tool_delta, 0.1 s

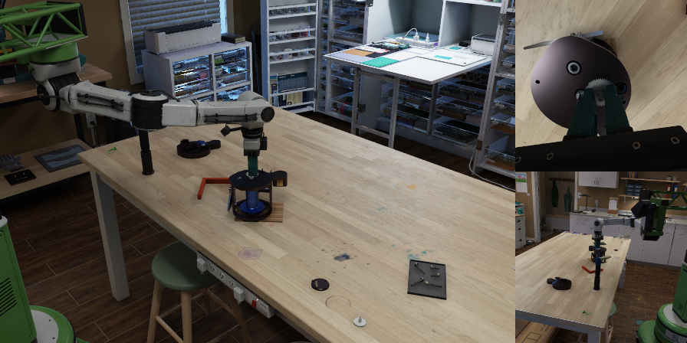R -31 752 1531, 0 100 0, 7 0 100, 16. Base. Camera 896, -1 44 90, 100 2 0

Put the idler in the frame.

R500500496500500500506 B500500500
